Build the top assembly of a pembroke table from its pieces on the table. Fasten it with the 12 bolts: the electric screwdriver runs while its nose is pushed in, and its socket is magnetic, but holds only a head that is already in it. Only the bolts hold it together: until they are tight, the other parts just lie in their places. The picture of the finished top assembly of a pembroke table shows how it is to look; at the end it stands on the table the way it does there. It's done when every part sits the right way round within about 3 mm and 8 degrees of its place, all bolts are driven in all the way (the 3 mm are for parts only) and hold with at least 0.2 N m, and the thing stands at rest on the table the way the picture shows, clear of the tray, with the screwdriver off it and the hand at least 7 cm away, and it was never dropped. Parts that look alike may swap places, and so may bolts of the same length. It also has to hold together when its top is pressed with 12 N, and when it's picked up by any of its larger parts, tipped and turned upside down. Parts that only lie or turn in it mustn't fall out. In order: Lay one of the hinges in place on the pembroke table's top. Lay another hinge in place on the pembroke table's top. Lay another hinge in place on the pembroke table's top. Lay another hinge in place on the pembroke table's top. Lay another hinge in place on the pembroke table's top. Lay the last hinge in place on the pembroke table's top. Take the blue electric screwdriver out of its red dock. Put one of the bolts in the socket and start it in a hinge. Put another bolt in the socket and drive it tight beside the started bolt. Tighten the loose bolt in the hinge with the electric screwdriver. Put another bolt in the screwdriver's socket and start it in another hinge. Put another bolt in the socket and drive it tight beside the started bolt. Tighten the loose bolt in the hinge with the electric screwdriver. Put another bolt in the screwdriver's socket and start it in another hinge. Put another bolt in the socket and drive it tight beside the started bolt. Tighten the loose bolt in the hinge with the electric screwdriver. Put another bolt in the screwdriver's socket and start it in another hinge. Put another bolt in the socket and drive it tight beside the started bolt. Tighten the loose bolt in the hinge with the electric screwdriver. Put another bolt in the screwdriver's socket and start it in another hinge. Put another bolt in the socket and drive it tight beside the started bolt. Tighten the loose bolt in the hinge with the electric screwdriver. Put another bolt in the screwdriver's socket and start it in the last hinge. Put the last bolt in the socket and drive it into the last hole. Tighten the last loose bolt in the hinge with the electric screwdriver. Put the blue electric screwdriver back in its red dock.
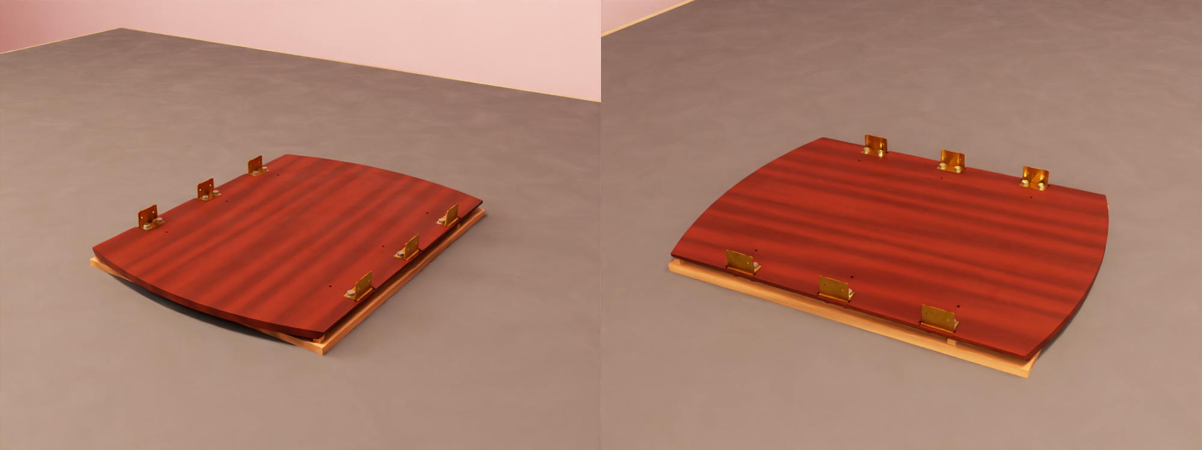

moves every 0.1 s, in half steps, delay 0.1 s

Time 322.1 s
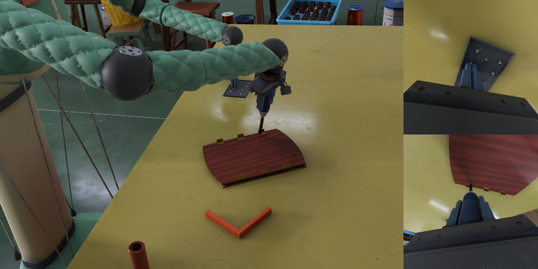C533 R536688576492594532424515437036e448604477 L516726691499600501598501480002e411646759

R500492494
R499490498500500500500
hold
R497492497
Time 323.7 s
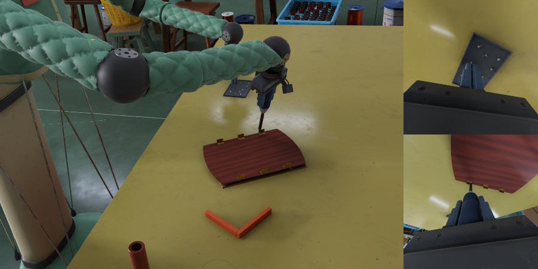C533 R536682576492594534426518435036e447602475 L515721689498600497600502491002e411646759

R474446565487478489500 L499472452479432520500
R473448576486474487500 L502474448478426525500
R470450581484474488500 L501476444479422531500
R470454581485474490500 L501476444480424534500
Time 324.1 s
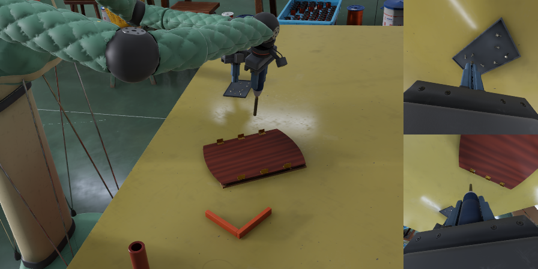C533 R532672589495597524439516423036e453592482 L516715679489597479591518537002e410656751

R469458583483472490500 L501478444482424538500
R471464581483472490500 L502480446485428542500
R469468583483472492500 L501482444486430545500
R473478574484476494500 L501482444487432549500e512552424
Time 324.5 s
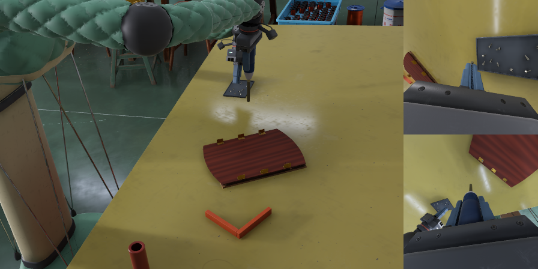C533 R526664607499599511457510410036e460584496 L516711667481588458549546574002e410668739

R479488558488480493500 L502484446488436553500
R483492542492486494500 L502486446489438557500
R487500520496492499500 L502488448491442558500e519530443
R492502508498496501500 L502490446492444562500e524512466
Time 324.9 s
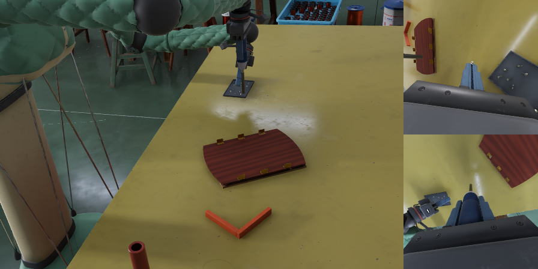C533 R522662621502600502471502404036e464579509 L517708655473574439489561579002e410678725

L502490448493448566500
L500490448495450570500
L500492446495454572500
L501494450497458573500
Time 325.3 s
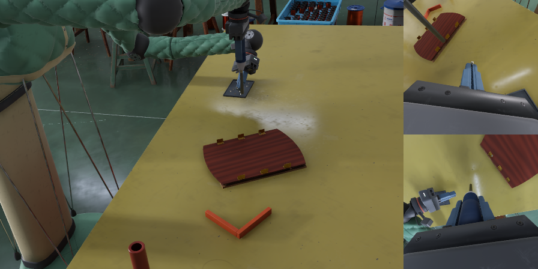C533 R521663622502600501473501404036e465579511 L518706643468556424433544560002e412682717

L503494449497462578500
L503496449496468576500
L500498448497472573500
L499496452499478565500
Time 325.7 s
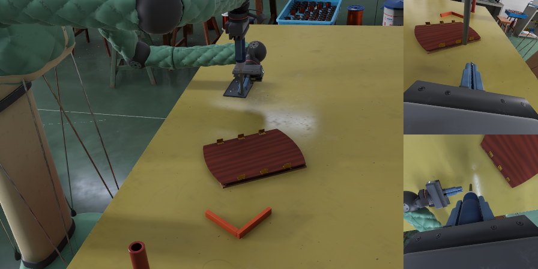C533 R521663622502600501473501404036e465579511 L519705632465535413407498537002e414687706

L497494457499484550500
L495494466499490534500
L494492477500496516500
L495492483500498506500
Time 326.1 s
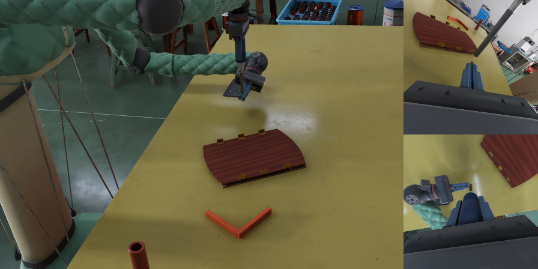C533 R521663622502600501473501404036e465579511 L519704623465521409411463526002e413690699

hold
L498496499500500500500
hold
hold
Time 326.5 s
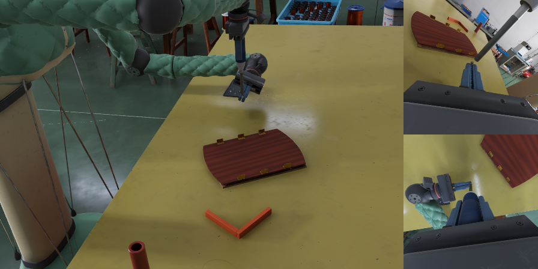C533 R521663622502600501473501404036e465579511 L519704621465519408412460525002e413690697

hold
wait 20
L498490499
L496484501
L496484501
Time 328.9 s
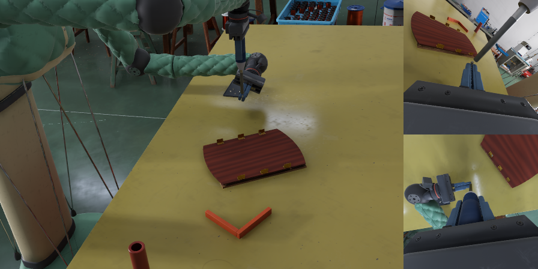C533 R521663622502600501473501404036e465579511 L519703621465520408412461525002e413690698

L496486501
L496488499
L494492500
L494494500
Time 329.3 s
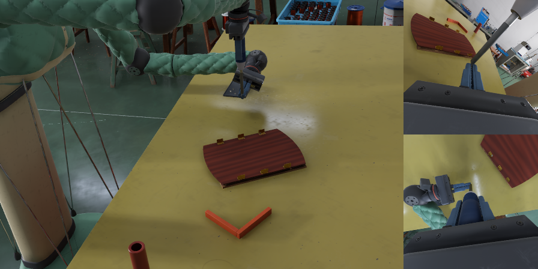C533 R521663622502600500473501404036e465579511 L519701622465520408412460525002e413690698

R498496499499500498500 L496494499498500494500
L498496499494500479500
L501498498491500467500
L503498497490500463500
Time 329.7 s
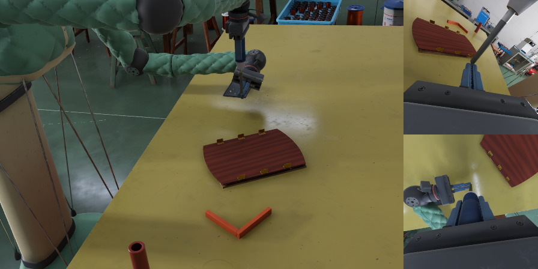C533 R521662622501600500473501404036e465579512 L518701622467521408408470526002e412690699

R499496498499514496500 L503496497490500465500
R500496500499550498500 L503496497490502470500
R498498501499582498500e502506514 L503496497491502475500
R498498499499596498500 L501494498497500488500
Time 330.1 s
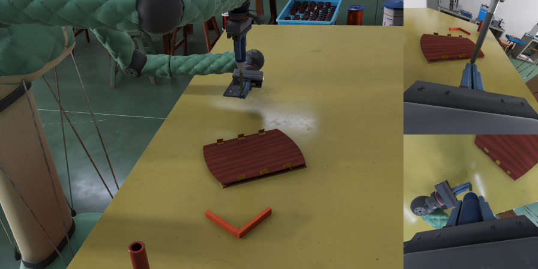C533 R521663622501600499450500413036e465579512 L520701622472521406404494528002e410691697

R498496499501570498500
R498498499502496499500
R498496499502426499500 L498494501
R496496501501398498500
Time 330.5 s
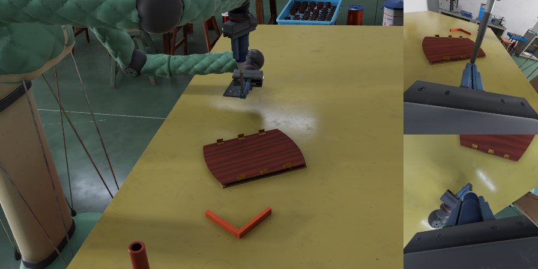C533 R521662622501600499432500427036e465579512 L520701622473522406404497527001e410691697

R496498501499396498500 L496496499
R498496499500398500500 L497496497
R498496499502400499500
R498494499502400499500
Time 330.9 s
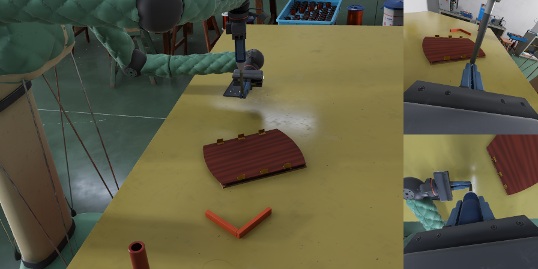C533 R522663623502600501501501400036e465578512 L520701622473521406404497527002e410691697

R498494499500426500500 L498496499
R498494501500482500500
R496494499502522499500
R496494499502522499500
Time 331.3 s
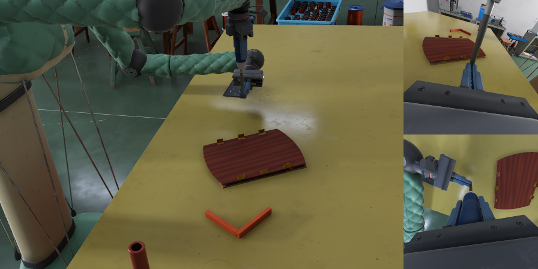C533 R522663623502600501536501407036e465578512 L520701622473521406404497527002e410691697

hold
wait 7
L498496499500500500514
L497498497500500500508
hold
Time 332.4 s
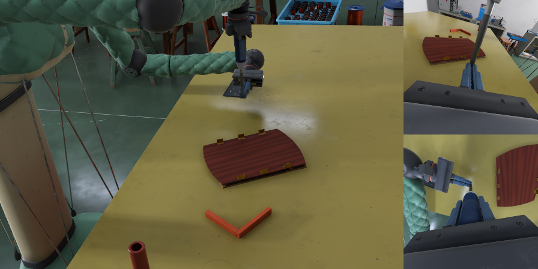C533 R522663623502600502530501404036e465578512 L520701622473521406404497527002e410690697

hold
hold
hold
hold
R498494494500504500500 L497496505499500498500
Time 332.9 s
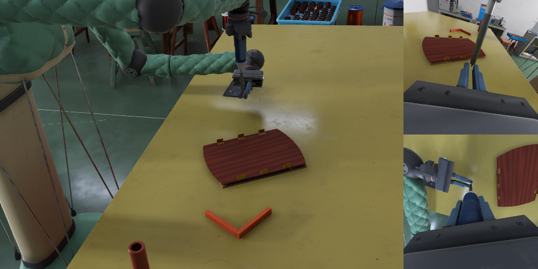C533 R522663623502600502530501404036e465578512 L520701621473521406404497527009e410691697

R500494485500508500500 L499498511501500496500
R507494467500522500500 L501498518502504485500
R515498450500538500500 L501496527501508473500
R524506431500556500500 L500494537502514454500
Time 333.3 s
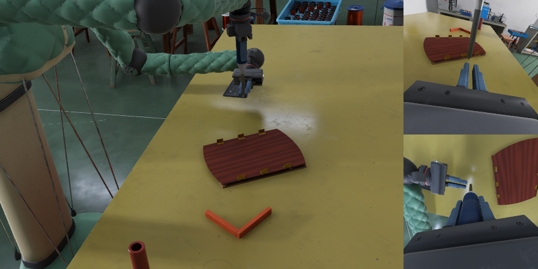C533 R523663618502600502518501402036e464578509 L520701624473524407404504529009e410690698

R531512419502572501500 L498494544503522437500
R538520411502582501500 L496492547504528424500e516486537
R539528410502584501500e486526464 L497494549504532418500
R536536420501576502500 L495494549506538417500e514480542
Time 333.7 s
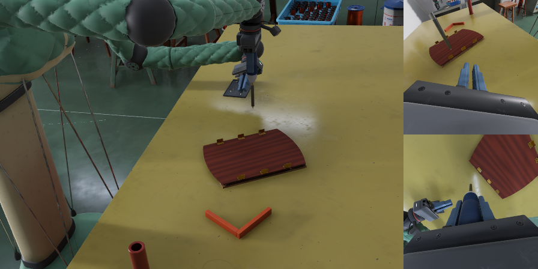C533 R531668601501600502465502407036e461581498 L520701634473539412423547544009e411687706

R529540434501566502500 L497494551506542417500
R520546451501550502500 L495500549507548419500
R514534469500532500500 L499496548506550426500
R506528484499518498500 L497498551509556427500
